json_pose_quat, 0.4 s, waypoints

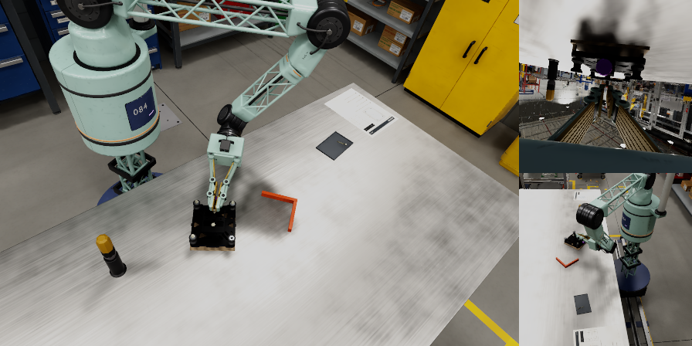R 513 -111 97, 40 -89 -21, 91 41 0, 7. Base. Camera 876 -629 1011, -26 59 -76, 86 50 9
{"arm": {"position": [0.513, -0.111, 0.097], "rotation": [0.527, 0.423, 0.653, -0.344], "gripper": 0.007}, "base": [0.000, 0.000, 0.000]}

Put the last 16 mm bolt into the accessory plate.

{"arm": {"position": [0.512, -0.111, 0.094], "rotation": [0.527, 0.422, 0.653, -0.344], "gripper": 0.000}}
